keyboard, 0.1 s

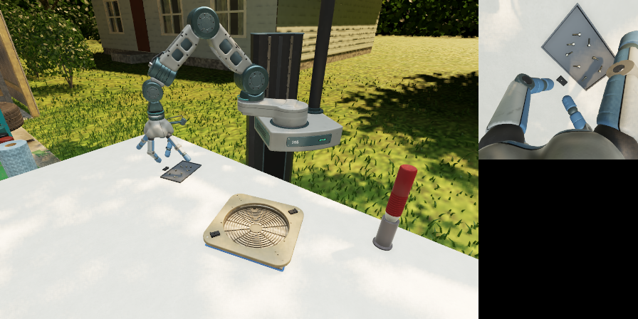R -310 465 917, 0 100 1, -43 0 -90, 30, tips 0 -24 157, 124 0 138, 0 24 158, -124 0 138. Base. Camera 523, 0 47 88, 100 0 0

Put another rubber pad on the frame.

> d1 f5 s1 x1
